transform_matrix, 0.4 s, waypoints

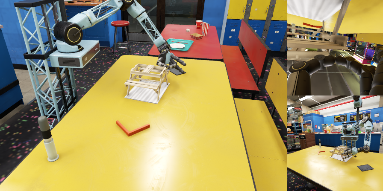R 691 119 143, 16 -97 -17, 98 18 -10, 0, tips 0 -13 158, 30 110 168, 0 10 160, -30 110 168. Base. Camera 729 -1325 729, -13 86 -49, 99 14 -1
matrix: -0.127 0.979 0.159 0.691 0.152 0.177 -0.972 0.119 -0.980 -0.099 -0.172 0.143; gripper: 0.000; thumb: 0.000 -0.013 0.158; index: 0.030 0.110 0.168; middle: 0.000 0.010 0.160; ring: -0.030 0.110 0.168
base: 0.000 0.000 0.000

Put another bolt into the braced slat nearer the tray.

matrix: -0.106 0.981 0.163 0.690 0.132 0.176 -0.976 0.115 -0.986 -0.082 -0.148 0.128; thumb: 0.000 -0.011 0.157; middle: 0.000 0.008 0.159; ring: -0.030 0.111 0.168
